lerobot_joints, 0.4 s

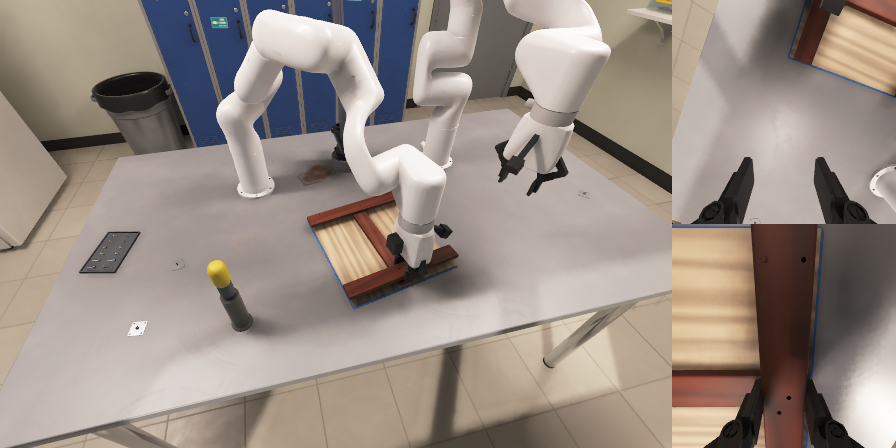R joints 62 38 -28 100 23 47 -78, 522 26 46, 1 0 -100, 98 19 1, 40. L joints 13 -11 -8 130 -1 61 -55, 468 300 220, 0 0 -100, -87 -49 0, 60. Camera 940 -231 658, -69 14 -71, 22 98 -2
{"right_j1.pos": 62.0, "right_j2.pos": 38.2, "right_j3.pos": -28.3, "right_j4.pos": 99.8, "right_j5.pos": 22.7, "right_j6.pos": 47.5, "right_j7.pos": -77.5, "right_grip.pos": 45, "left_j1.pos": 12.5, "left_j2.pos": -10.7, "left_j3.pos": -8.1, "left_j4.pos": 129.6, "left_j5.pos": -1.1, "left_j6.pos": 61.4, "left_j7.pos": -55.0, "left_grip.pos": 67}

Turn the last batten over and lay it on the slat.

{"right_j1.pos": 61.9, "right_j2.pos": 38.7, "right_j3.pos": -28.1, "right_j4.pos": 99.7, "right_j5.pos": 22.9, "right_j6.pos": 47.1, "right_j7.pos": -77.5, "right_grip.pos": 34, "left_j1.pos": 12.5, "left_j2.pos": -10.7, "left_j3.pos": -8.1, "left_j4.pos": 129.6, "left_j5.pos": -1.1, "left_j6.pos": 61.4, "left_j7.pos": -55.0, "left_grip.pos": 67}
